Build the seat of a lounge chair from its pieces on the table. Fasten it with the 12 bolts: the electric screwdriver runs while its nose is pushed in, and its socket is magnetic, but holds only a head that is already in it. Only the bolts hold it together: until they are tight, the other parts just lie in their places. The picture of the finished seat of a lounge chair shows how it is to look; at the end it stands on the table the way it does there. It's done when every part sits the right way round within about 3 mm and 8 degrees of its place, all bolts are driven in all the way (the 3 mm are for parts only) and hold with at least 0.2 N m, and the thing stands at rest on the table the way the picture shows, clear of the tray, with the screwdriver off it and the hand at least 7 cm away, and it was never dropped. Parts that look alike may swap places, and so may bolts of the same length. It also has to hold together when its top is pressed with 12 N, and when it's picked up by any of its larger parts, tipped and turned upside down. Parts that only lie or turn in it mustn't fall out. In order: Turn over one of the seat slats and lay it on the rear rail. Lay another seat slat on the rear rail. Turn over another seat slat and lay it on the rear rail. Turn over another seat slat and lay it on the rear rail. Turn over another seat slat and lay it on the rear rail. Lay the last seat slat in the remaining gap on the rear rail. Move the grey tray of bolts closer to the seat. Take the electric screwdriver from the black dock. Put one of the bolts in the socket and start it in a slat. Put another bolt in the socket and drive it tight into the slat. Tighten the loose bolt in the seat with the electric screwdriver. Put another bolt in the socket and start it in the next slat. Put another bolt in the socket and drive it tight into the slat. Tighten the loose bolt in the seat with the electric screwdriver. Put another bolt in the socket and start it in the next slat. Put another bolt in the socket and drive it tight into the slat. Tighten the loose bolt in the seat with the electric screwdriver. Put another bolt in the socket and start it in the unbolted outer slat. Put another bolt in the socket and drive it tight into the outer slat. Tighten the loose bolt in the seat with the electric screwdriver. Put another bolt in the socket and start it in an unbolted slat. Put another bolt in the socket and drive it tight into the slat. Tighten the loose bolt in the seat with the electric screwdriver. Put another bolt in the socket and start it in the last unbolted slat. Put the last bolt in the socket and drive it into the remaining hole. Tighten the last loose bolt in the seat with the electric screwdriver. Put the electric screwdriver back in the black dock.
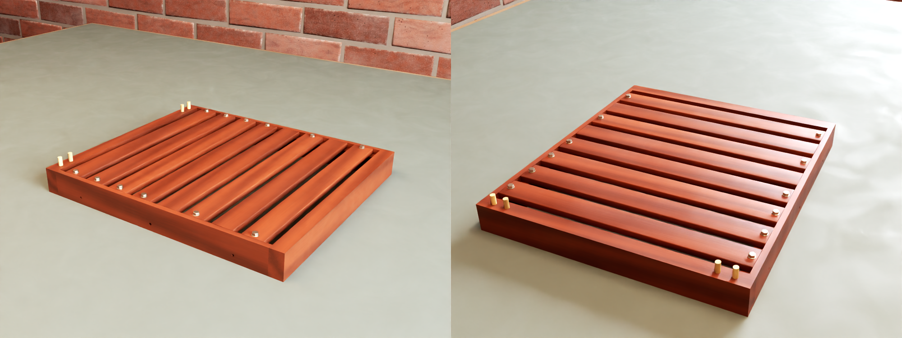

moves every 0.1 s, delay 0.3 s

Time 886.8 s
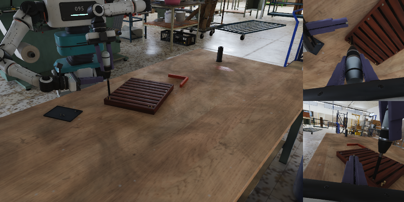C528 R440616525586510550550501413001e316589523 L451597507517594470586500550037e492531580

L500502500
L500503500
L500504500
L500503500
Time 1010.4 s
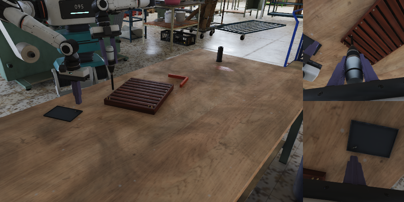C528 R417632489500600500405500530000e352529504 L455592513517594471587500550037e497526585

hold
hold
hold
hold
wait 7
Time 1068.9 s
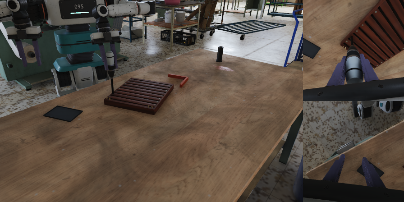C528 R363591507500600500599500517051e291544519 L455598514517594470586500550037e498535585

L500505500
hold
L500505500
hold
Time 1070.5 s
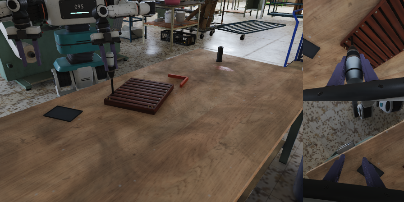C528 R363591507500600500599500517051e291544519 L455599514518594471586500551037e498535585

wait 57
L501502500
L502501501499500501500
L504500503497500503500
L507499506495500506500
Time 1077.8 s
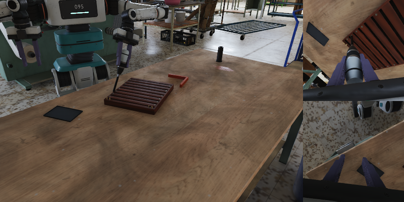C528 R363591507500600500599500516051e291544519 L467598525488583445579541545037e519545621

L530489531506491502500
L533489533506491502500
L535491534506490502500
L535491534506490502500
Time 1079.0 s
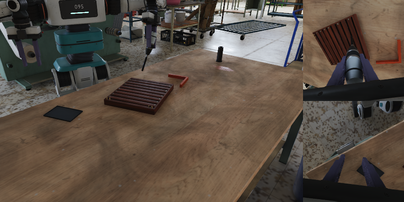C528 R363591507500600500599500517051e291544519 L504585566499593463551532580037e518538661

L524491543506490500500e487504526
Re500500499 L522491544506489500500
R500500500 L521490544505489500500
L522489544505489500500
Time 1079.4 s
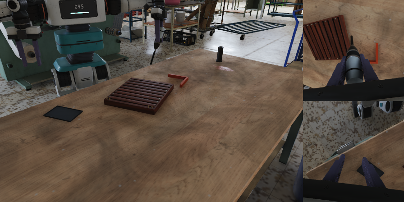C528 R363591507500600500599500517051e291544519 L516581584503595470538527588037e512537675

L523490544505489499500
L525490543505488499500
L527490542505488499500
L529490541505489499500e492502509
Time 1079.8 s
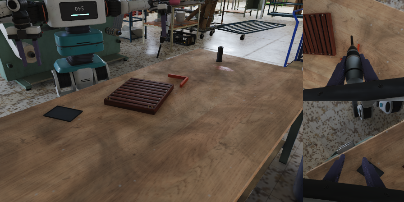C528 R363591507500600500599500517051e291544519 L525577603507597478523520595037e506539685

L530490540505489499500
L530489540504488498500
L530489539504488498500e491489509
L530490540504488498500e490481510
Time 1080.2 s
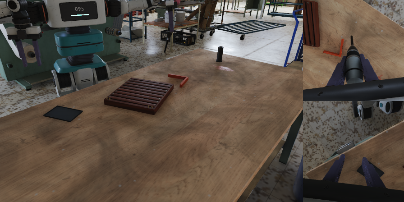C528 R363592507500600500599500517051e291544519 L537573622511598486506513599037e501539692

Re500499500 L530491540505489497500e489478509
L530491540504489497500e489476507
L530489540504489497500e490476504
L530487541504489496500
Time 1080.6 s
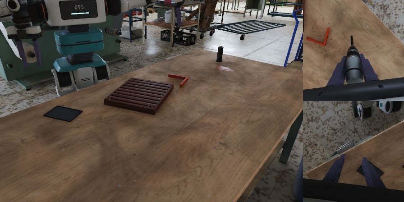C528 R363591507500600500599500517051e291542519 L550569639515599494489508599037e497535695

L529489541504488496500
L530489541503488496500
L530489541503489496500
L530489541504489495500
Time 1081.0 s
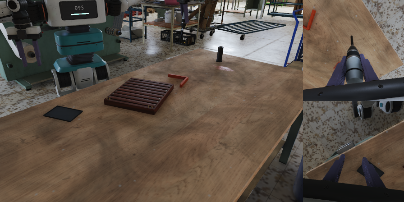C528 R363591507500600500599500517051e291544519 L563565657520598503472502596037e494526697

L530488540504489495500
L530489539503489495500
L528490537503490495500
L524491532503491496500
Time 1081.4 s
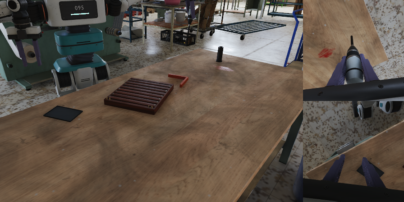C528 R363591507500600500599500517051e291544519 L574561673523597510458500591037e495523695

L519492525503493496500
L513495517502495497500
L508496510501497498500e506502495
hold
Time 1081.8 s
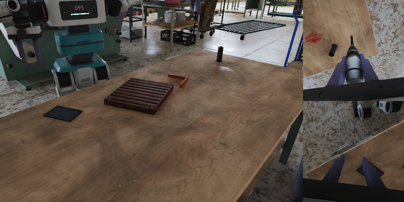C528 R363591507500600500599500517051e291544519 L587557691526595518444500583037e500522690

L501499500
hold
hold
hold
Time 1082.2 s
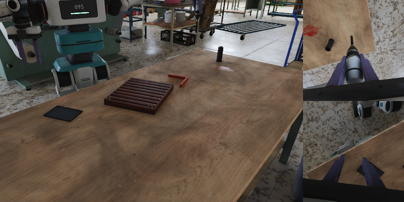C528 R363591507500600500599500517051e291543519 L590556695528594520441500581037e502522687

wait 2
B500500498
R497500500 L501499495500501500500 B500500492
R493500501500502500500 L504499487500502500500 B500500483
R488500503500503500500 L506499478500503500500 B500500474
R485501503500503500500 L506498473500503500500 B500500465
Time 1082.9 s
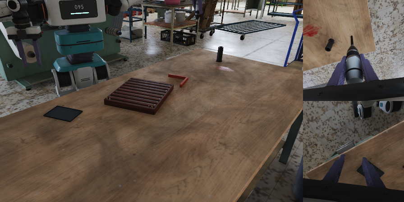C528 R363591507500600500599500516051e291543519 L590556694528594520441500581037e503522687

R485501504500504500500 L506498472500503500500 B500500457
R486500505501504500500 L505499472500504500500 B500500450
R487500505501503500500 L504499474500504499500e503493489 B500500444
R488500505500503500500 L503498476500503499500 B500500438
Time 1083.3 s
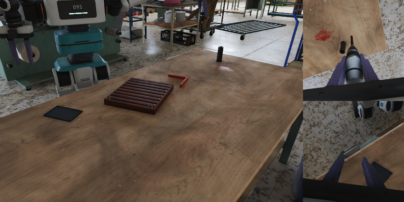C528 R353591510500600500600500508051e280542530 L596556675529594517449500586037e510522674

R488500505500503500500 L502486474494503498500 B500500432
R490500506500503500500 L501475473487503496500 B500500427
R492501506500502500500 L499471477486503496500e497491506 B500500424
R493500506500502500500 L498475482489502497500 B500500421
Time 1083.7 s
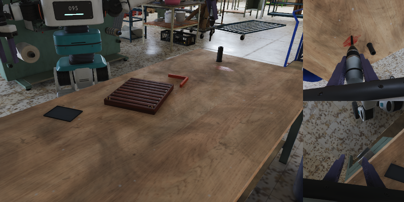C528 R327591521500600500599500483051e262542555 L603556622533594511471499596037e518520647

R495500504 L498481487492501499500 B500500419
R497500503500501500500 L498487491494501500500 B500500419
L498491496 B500500420
L499497500 B500500421
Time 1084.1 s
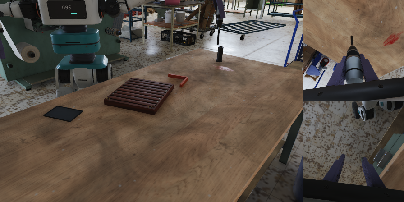C528 R302591540500600500591500458051e249539591 L595546562535592485497517598037e519516616

R500500499 L501502503501500499500 B500500423
R501500497 L503507505503500499500 B500500427
R502500496500499500500 L505512509505499499500 B500500431
R503500494500498500500 L508517513508498498500 B500500436
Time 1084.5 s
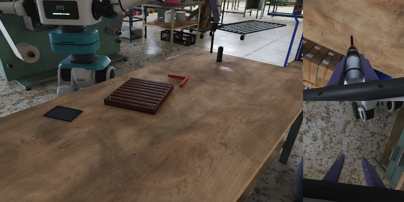C528 R286591561500600500579500438051e246539627 L577543516530591473519522596037e514515583

R503500493500498500500 L510521516510498496500 B500500442
R503500491500498500500 L514524520512498494500 B500500449
R503500489500497500500 L516518520509498495500 B500500456
R503500488500496500500 L518506519504497498500 B500500464
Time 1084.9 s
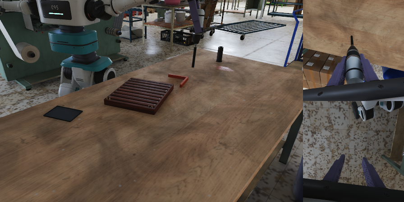C528 R276591582500600500564500423051e250540654 L551547479526593473539516591037e503516556

R503500488500496500500 L519498519500496500500 B500500473
R503500487500497500500 L520497521500496500500 B500500481
R503500485500497500500 L521498521500496500500e508506511 B500500490
R503500485500496500500 L520499520500496500500 B497500497
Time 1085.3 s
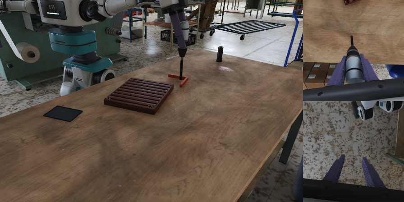C528 R272591595500600500555500417051e253541666 L535556462530594483550500586037e495519542

R504500487500496500500 L517500518500497500500 B488500500
R503500492 L513498515500498500500e504502507 B475500500
R502500497500499500500 L508497510 B462500500
L504498505500499500500 B451500500
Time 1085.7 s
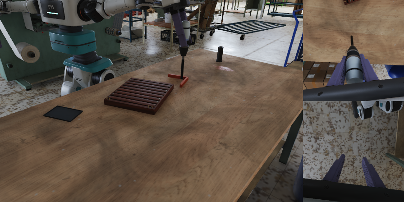C528 R272591594500600500556500417051e253543664 L537556464530594483549500587037e495521543

B444500500
B439500500
B438500500
B439500500
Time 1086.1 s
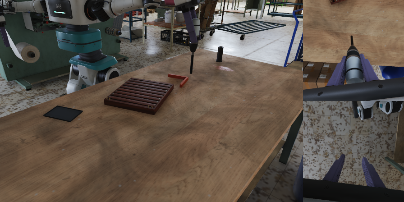C528 R280591600501600501559500419051e261544672 L549556479530594484547500588037e505521558

B444500500
B451500500
B461500500
B473500500
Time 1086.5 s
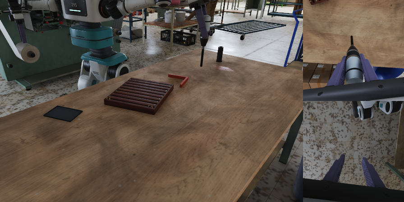C528 R297591625501600501559500419051e276544695 L566556505531594484546500589037e520521580

R499501499500500500500 B486500500
R499501498 L499499500 B496500503
R500501496500499500500 L503499504 B501500511
R502500491500497500500 L511499513500498500500 B501500522
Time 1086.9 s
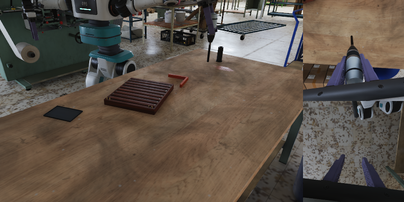C528 R308591640500600500559500419051e286544710 L576556520530594484546500589037e530521595

R504499486500496500500 L519498522500496500500 B500500534
R506499483500496500500 L523498528500495500500 B499500544
R507500482500496500500 L522498530500495500500e505502516 B499500554
R507500484500495500500 L519499528500496500500 B500500562
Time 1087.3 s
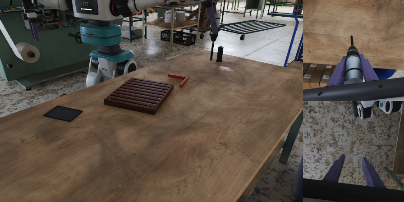C528 R309592637500600500561500421051e285544704 L581556525531594485544500590037e534521601

R508500487500496500500 L515499526500496500500 B500500568
R507500489500497501500 L511498523500496500500 B500500572
R506500491500497501500 L507498519500497500500 B500500576
R505500493499498500500 L505498515500498500500 B500500578
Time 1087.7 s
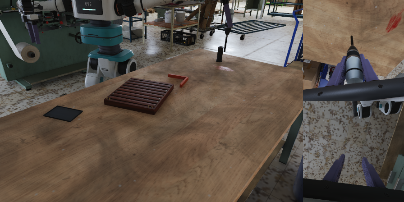C528 R321591611500600501579500438051e282545673 L612556569534594493520500598037e545522627

R503500496 L502498509 B500500577
B500500574
R498500502 L498498496 B500500570
R495501503500501500500 L498499489500501500500 B500500564
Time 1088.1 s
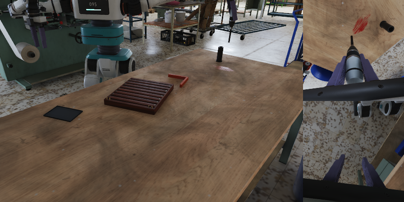C528 R340591587500600501592501462051e288546636 L632556625534594502493500600037e551521661

R492501505500502500500 L498499484500502500500 B500500557
R490500506500503500500 L498498478501503500500 B500500548
R487500507500503500500 L499498473501504500500 B500500538
R485500508500504499500 L500499468500504500500e507503487 B500500527
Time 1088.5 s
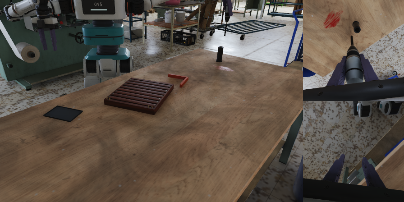C528 R360591573499600500598501482051e298546609 L637556670533594509472500596037e550521689

R484500509500505499500 L501499464500504500500 B500500515
R482500509500505500500 L501498462500505499500
R483501508500504500500 L500499465500505500500
R488500507500503500500 L500498475500503500500
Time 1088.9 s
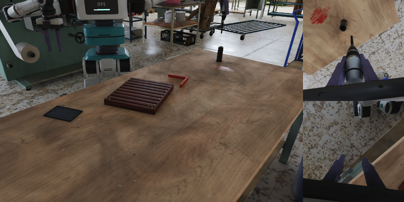C528 R367591569500600500599500489051e302545600 L637556686532594512466500594037e550521700

R494500504 L500499488
R498500501501501500500 L500498496499501499500
hold
R499500501 L499498499
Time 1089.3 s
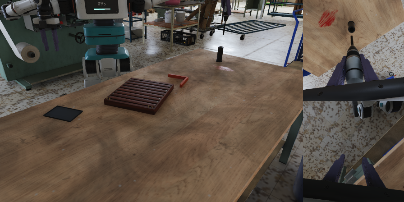C528 R361591572500600500599500483051e297543607 L637556673533594510471499596037e552522695

hold
hold
hold
hold
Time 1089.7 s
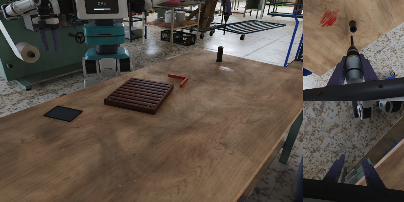C528 R360591572500600501598500482051e297543607 L637556672533594509472501596037e552522695

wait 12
L499500500
L498502501
L498506503
L497513505500499500500
L496519505
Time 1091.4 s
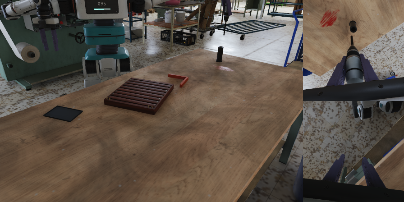C528 R360591572500600501598500483051e297543607 L637556672533594509472500596037e552522695

L497521506
L498521506
L498518505500499501500
L499513504
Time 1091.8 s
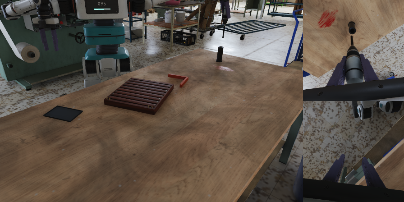C528 R360591572500600501598500483051e297543607 L636562673534594510471500596037e551523700

L501507502
L501502501
hold
hold
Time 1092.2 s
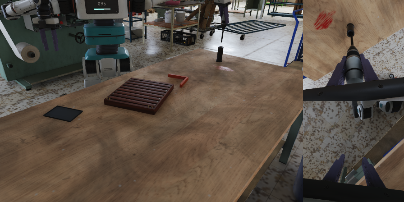C528 R360591572500600501598500483051e297543607 L636570675533594510470500595037e549525703

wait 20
L499500500
L499502499
L499504498
L498507497
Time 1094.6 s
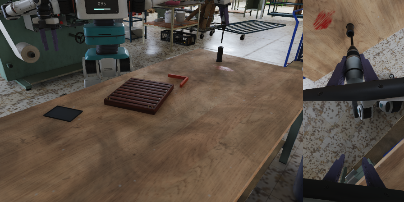C528 R360591572500600501598500483051e297543607 L636571676533594510470500595037e549525703

L498509497
L498509498
L499508499
L499506499
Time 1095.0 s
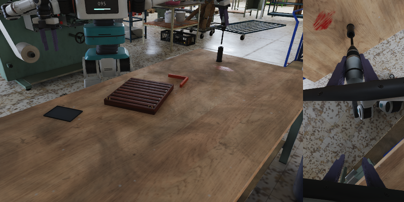C528 R360591572500600501598500482051e297543607 L636574675533594510470500595037e549525703

L500505500
L500503500
hold
L499499500
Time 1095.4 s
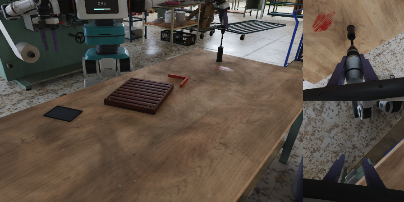C528 R360591572500600501598500483051e297543607 L636578674533594510470500595037e549526704

hold
hold
hold
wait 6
L500503500e500504502
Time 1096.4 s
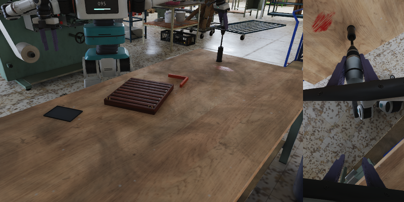C528 R360591572500600501598500482051e297543607 L636579674533594510470500595037e549526704

Re500500500 L500508500
L500517499
L499524500
L499527500
L499530501
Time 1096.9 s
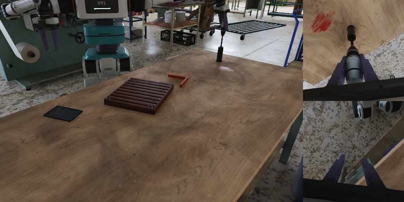C528 R360592572500600501598500483051e296543607 L636583675533594510470500595037e549527705

L499528500
L499523500
L499517500
L499512500
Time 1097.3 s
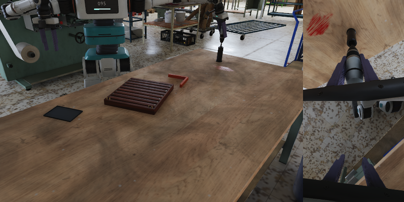C528 R360591572500600501598500482051e297543607 L636596675533594510470500595037e549529705

L499507500
L499504500
hold
L499500500500500500500
